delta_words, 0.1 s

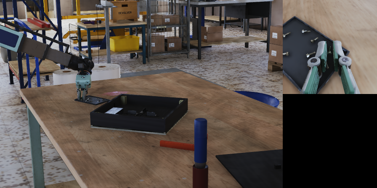R -302 562 2195, -1 46 -89, -100 0 1, 10. Base. Camera 583, -1 25 97, 100 2 0

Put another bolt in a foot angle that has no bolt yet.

R tipaway 0 close 10
